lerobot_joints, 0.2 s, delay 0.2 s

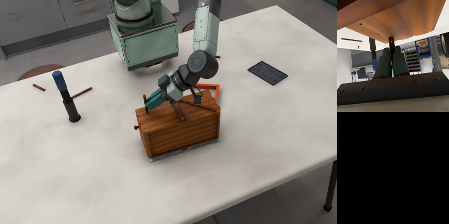R joints -35 65 -49 89 -5 59 115, 480 -145 195, -27 -74 -62, 94 -35 0, 11. Camera 1240 -337 920, -67 22 -70, 39 92 -8
{"j1.pos": -35.2, "j2.pos": 65.4, "j3.pos": -48.5, "j4.pos": 89.1, "j5.pos": -5.4, "j6.pos": 59.1, "j7.pos": 114.6, "grip.pos": 11}

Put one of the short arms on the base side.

{"j1.pos": -35.3, "j2.pos": 63.1, "j3.pos": -48.9, "j4.pos": 90.1, "j5.pos": -5.9, "j6.pos": 59.0, "j7.pos": 113.2, "grip.pos": 0}
